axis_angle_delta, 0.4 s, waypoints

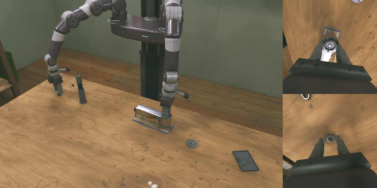R 494 -402 34, 0 0 -100, 28 96 0, 42. L 450 359 99, 2 -4 -100, 100 8 2, 45. Base. Camera 1323 708 861, -72 -41 -56, -49 87 -1

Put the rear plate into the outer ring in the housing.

right position: 0.0 0.0 0.0
left position: 0.0 0.0 0.0; rotation: -0.89 0.39 0.22 0.1; gripper: 5.9
base: 0.0 -0.1 0.0
